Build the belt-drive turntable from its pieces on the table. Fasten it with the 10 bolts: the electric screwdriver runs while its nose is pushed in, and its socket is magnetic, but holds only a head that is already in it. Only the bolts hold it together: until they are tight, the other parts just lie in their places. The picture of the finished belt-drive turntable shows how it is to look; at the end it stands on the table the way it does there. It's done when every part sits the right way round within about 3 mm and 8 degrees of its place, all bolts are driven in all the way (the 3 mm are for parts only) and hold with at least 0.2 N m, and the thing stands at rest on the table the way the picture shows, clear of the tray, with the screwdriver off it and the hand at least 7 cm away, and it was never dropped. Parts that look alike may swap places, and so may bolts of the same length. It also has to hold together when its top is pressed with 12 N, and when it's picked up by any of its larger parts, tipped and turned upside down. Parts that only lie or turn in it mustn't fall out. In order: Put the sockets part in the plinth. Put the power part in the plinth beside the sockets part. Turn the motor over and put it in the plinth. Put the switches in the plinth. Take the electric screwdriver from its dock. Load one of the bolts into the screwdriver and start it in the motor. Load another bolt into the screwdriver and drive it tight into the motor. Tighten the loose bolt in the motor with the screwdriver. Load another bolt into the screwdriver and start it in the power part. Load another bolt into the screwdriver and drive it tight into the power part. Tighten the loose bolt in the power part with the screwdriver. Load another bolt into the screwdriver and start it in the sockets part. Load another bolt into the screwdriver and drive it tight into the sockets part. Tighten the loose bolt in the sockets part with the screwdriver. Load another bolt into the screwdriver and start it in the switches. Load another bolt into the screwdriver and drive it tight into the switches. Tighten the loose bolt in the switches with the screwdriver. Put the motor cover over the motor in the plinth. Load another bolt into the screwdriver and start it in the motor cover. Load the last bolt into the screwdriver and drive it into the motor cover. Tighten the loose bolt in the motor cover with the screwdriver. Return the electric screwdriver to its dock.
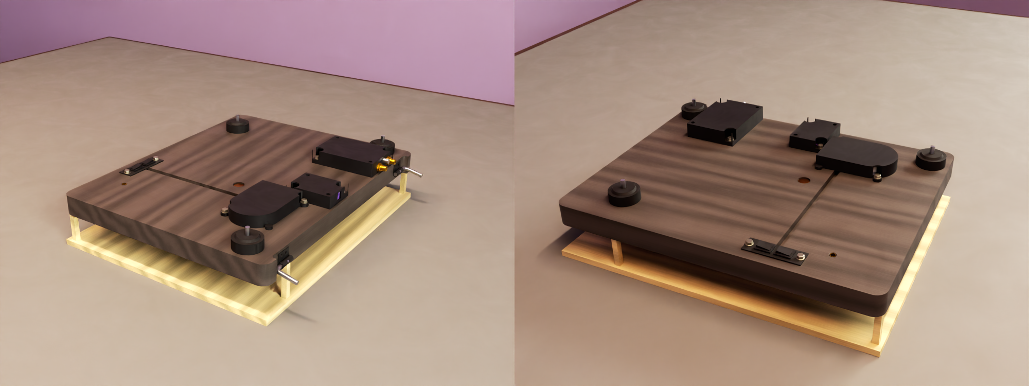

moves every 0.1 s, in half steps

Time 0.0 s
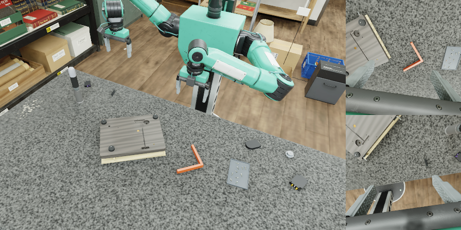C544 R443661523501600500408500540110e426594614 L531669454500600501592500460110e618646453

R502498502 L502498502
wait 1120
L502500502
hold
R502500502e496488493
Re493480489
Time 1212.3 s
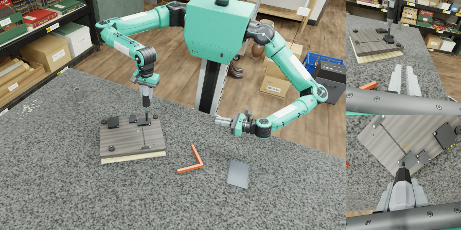C544 R481689476500600500405500532032e425644549 L566708461411522539540500592009e691686492

R526498488
R516504496
R508504500
R502504502
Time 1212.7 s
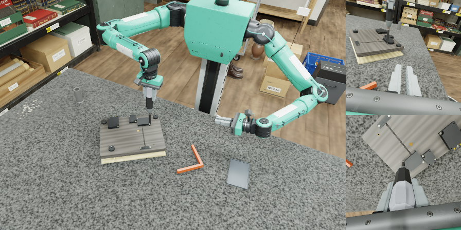C544 R485690474500600500405500532032e427645546 L566708461411522539540500592009e691686492

hold
hold
hold
R500496502
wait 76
R501498504
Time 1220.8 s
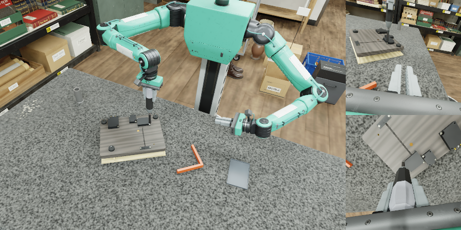C544 R485691473500600500405500532032e427646546 L566708461411522539540500592009e691686492

R501502504
R498504502
R498504502
R500502502
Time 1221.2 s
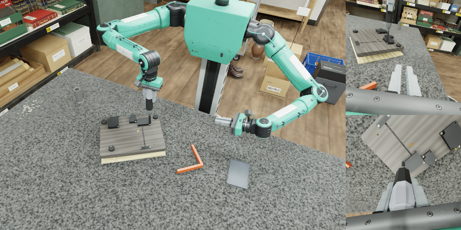C544 R485692474500600500405500532032e427646546 L566708461411522539540500592009e691686492

R500500502
R500498502
hold
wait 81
R499500504
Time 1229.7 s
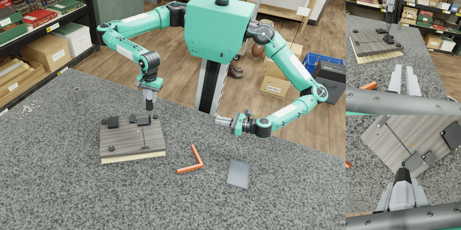C544 R485693473500600500405500532032e427647546 L566708461411522539540500592009e691686492

R498504502
R498506502
R500508502
hold
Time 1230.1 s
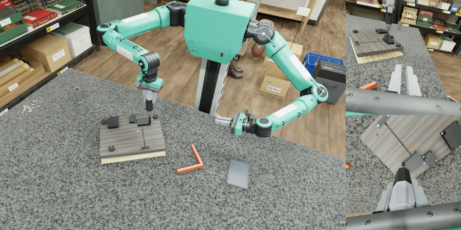C544 R485694474500600500405500532032e427647546 L566708461411522539540500592009e691686492

R500504502
hold
hold
R498504502
